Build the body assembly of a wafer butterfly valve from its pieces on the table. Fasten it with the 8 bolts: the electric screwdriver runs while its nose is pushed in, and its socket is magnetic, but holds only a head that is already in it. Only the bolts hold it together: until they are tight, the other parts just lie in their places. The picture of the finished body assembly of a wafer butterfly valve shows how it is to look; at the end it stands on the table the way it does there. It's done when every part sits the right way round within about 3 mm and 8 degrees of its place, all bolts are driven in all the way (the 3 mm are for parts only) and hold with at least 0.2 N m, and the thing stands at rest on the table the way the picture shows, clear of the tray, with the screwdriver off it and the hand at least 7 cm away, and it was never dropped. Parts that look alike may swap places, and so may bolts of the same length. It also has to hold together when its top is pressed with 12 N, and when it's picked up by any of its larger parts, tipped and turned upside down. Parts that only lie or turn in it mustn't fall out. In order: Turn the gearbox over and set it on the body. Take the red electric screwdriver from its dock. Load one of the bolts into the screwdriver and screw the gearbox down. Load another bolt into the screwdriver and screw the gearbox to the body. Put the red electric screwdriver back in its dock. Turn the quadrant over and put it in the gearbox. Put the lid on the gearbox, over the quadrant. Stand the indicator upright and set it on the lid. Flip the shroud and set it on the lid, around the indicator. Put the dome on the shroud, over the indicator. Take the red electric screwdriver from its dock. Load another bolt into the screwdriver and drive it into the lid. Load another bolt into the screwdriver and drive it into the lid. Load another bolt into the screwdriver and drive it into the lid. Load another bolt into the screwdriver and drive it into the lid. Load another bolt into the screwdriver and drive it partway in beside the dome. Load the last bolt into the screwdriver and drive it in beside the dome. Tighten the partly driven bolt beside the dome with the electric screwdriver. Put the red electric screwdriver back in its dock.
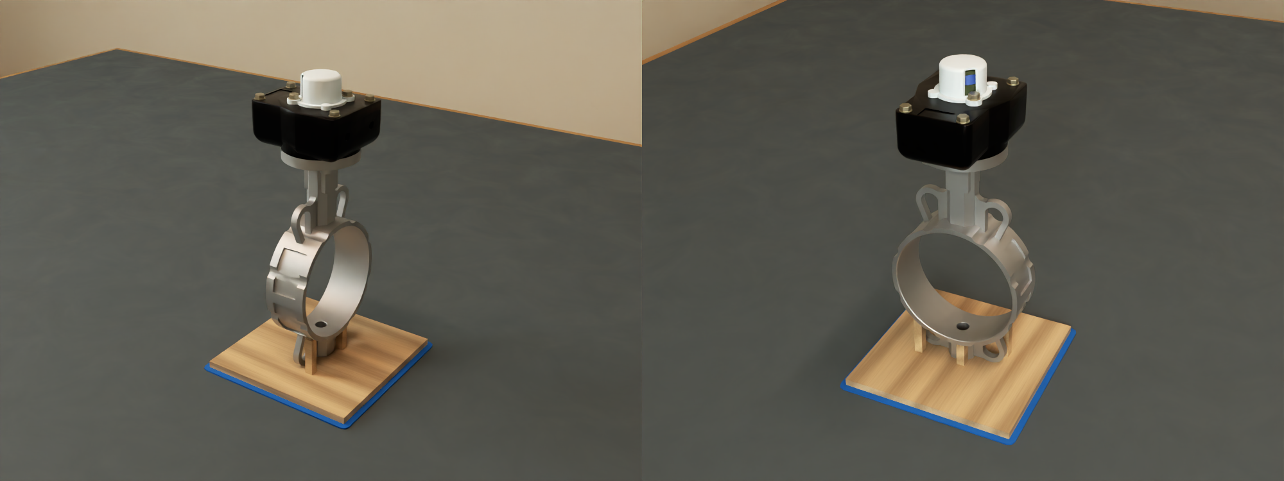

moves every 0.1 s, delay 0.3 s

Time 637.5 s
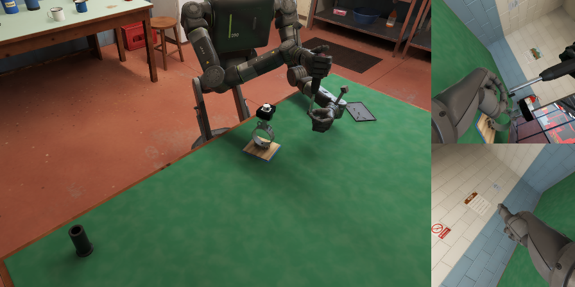C539 R601610493589489455454488412000t565595580i522547575m505543573r489542572l471550575e503656545 L588668497405477478478498598000t518460606i519447608m507456568r490459561l479459555e602682604

R498499507499486499500
R497498506499488500500
R497497505499492500500
R498498503500496500500
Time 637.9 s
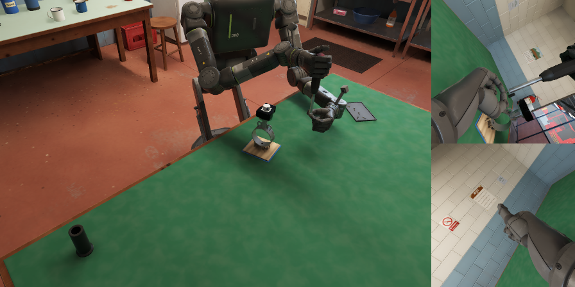C539 R601611496594487468467488406000t565595580i522547575m505543573r489542572l471550575e498657544 L587668497405477478478498598000t518460606i519447608m507456568r490459561l479459555e602682604

hold
hold
hold
Lt500498498
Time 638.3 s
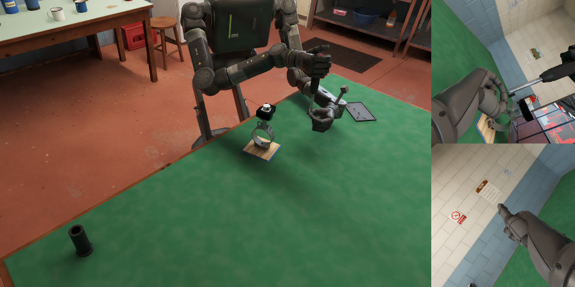C539 R601610497597486478476488404000t565595580i522547575m505543573r489542572l471550575e493657542 L587668496405477478478498598000t518460606i519447608m507456568r490459561l479459555e602682604

hold
hold
hold
hold
hold
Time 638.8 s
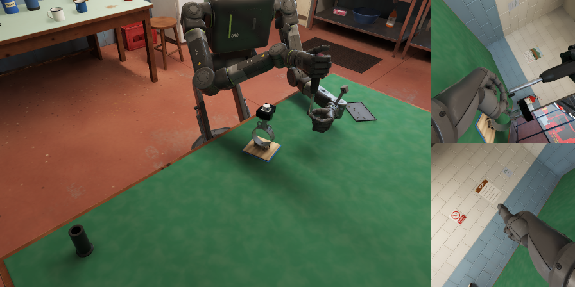C539 R601610497597486478476488404000t565595580i522547575m505543573r489542572l471550575e493657542 L587668496405477478478498598000t518460606i519447608m507456568r490459561l479459555e602682604

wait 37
R500498499500503501500
R502499496500507502500
R503499495501511503500
R504499494501513504500e520494504
R503498494501512503500
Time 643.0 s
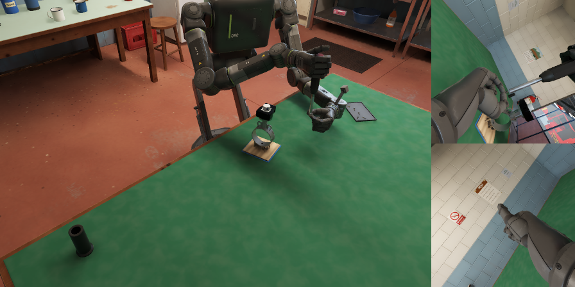C539 R601611496596487475474488404000t565595580i522547575m505543573r489542572l471550575e493657542 L587668496405477478478498598000t518460606i519447608m507456568r490459561l479460555e602682604

R502498495501510502500
hold
R499498500500502501500
hold
